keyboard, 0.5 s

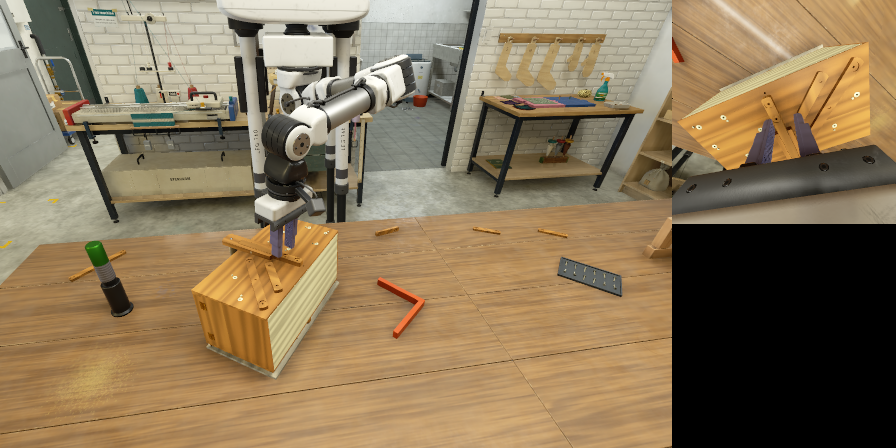R -99 403 547, -10 100 1, -54 -4 -84, 28. Base. Camera 1380, 1 54 84, 100 -2 0

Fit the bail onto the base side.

> d10 f9 w8 i1 q7 l1
